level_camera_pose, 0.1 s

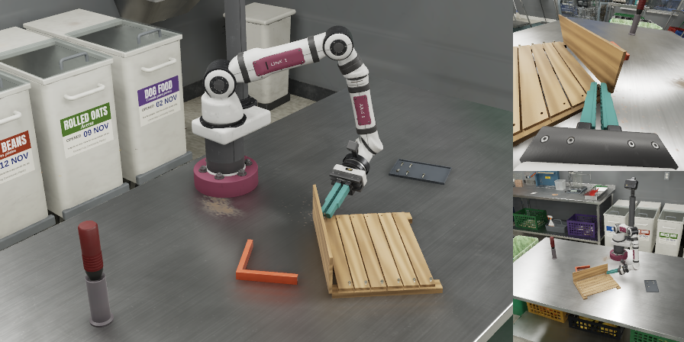R 143 921 1583, -50 34 -79, -84 0 54, 6. Camera 952, -1 45 89, 100 3 0
R536730646450534421416500554006

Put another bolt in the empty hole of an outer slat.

R536730646450534421416500554021
